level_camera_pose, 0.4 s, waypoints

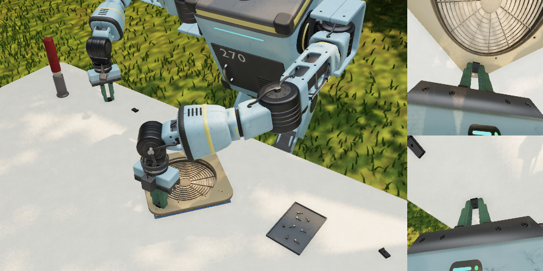R -383 825 1336, 0 100 0, -90 0 -43, 15. L -135 797 760, 0 100 0, 86 0 -50, 15. Base. Camera 837, -1 61 80, 100 2 0
R404706584500600500410500457015 L466699440500600500586500450015 B500500500

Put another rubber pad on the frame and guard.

R404707584500600500410500457000 L466699440500600500586500450030
